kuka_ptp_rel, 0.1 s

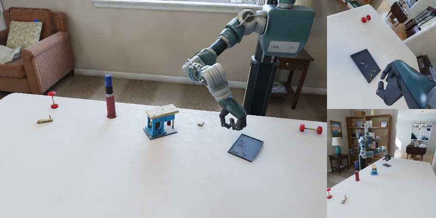R joints 41 42 -25 86 77 -88 -64, 569 -235 98, 13 -10 -99, 16 98 -7, 0, tips 18 36 107, 19 57 108, 7 43 74, -10 40 66, -21 39 59. Torso joints 649. Base. Camera 1396 -374 662, -85 -12 -51, -15 99 1

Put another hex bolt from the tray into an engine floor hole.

PTP_REL {A1 3.08, A2 -2.70, A3 -2.51, A4 -4.49, A5 0.46, A6 -3.28, A7 -4.11}
